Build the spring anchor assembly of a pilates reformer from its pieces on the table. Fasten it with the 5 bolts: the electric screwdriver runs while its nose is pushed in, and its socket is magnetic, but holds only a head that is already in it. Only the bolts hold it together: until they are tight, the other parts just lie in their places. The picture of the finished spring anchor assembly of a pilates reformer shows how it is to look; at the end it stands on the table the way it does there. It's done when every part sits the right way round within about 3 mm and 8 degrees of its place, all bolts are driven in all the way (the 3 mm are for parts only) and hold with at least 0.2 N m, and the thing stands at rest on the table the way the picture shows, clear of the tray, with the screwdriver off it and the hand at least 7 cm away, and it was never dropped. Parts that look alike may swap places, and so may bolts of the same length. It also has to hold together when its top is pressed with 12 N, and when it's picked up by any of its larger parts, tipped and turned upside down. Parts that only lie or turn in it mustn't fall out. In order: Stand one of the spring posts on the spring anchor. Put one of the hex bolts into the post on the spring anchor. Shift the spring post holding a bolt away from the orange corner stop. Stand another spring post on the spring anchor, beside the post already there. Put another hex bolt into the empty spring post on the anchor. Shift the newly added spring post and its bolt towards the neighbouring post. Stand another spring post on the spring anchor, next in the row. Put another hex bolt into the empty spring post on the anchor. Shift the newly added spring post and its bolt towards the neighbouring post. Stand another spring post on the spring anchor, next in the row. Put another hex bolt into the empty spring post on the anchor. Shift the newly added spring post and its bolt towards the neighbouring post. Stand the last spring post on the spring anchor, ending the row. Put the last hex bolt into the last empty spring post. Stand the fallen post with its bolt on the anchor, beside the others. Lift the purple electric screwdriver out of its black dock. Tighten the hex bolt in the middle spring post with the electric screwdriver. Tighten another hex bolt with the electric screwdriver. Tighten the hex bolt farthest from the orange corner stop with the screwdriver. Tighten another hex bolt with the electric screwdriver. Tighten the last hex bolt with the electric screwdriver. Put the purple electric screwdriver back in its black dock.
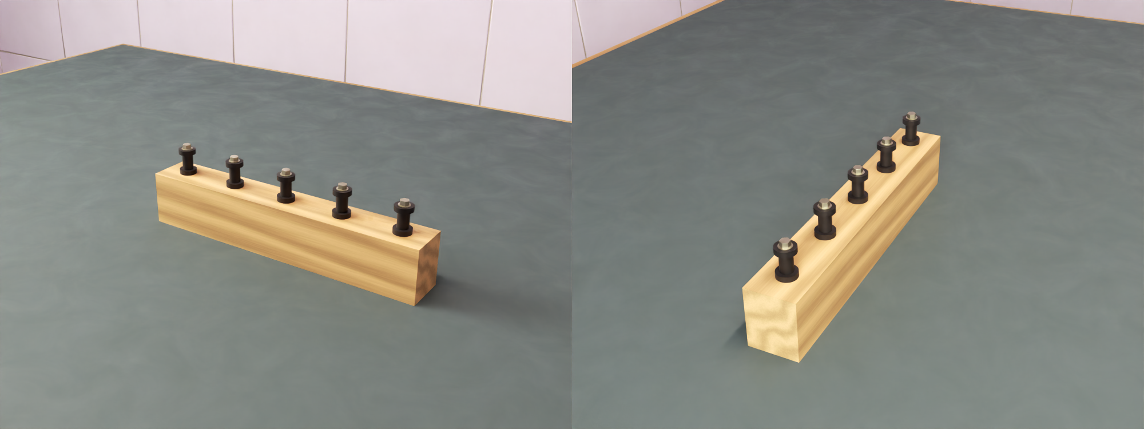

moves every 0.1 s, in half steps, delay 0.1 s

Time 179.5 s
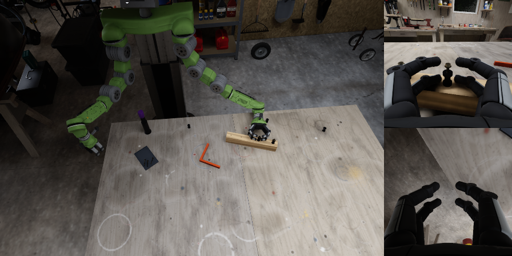C554 R338787421500600500588499453028t518478647i518522647m482522647r482478647e362743493 L579800436485502401401499515023t518519631i518480631m482481631r482520631e526767525

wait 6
L498494500
L498492500t500495500i500504500m500504500r500496500
Lt500494500i500505500m500505500r500495500
Li500505500m500505500r500495500
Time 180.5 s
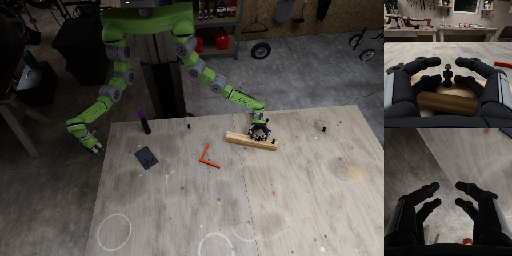C554 R338787421500600500588499453028t518478647i518522647m482522647r482478647e362743493 L579799436485502401401499515021t518518631i518481631m482481631r482519631e526767525

Lt500497500i500505500m500505500r500495500
Lt500498500i500505500m500504500r500496500
Lt500500499i500501500m500501500r500499500
Li500502499m500502499r500498499
